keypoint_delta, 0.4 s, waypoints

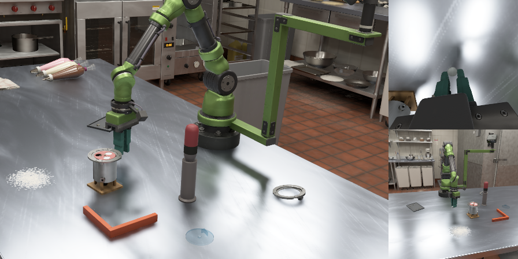R -180 613 1391, 0 100 0, 55 0 84, 17. Camera 657, 2 36 93, 100 -6 0

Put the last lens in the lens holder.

R469395378514500502484500501
